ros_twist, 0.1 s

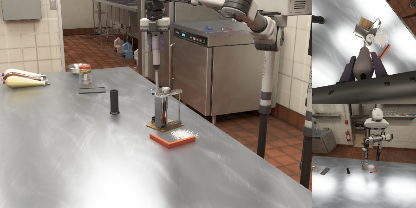R 679 -137 349, -6 -4 -100, -83 56 3, 35. Base. Camera 1286 1445 648, -34 -89 -30, -93 36 -1

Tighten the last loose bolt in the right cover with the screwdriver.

twist: {linear: {x: 0.000, y: 0.007, z: 0.000}, angular: {x: -0.03, y: -0.03, z: 0.61}}
gripper: {position: 0.025}
cmd_vel: {linear: {x: 0.000, y: 0.000}, angular: {z: 0.00}}
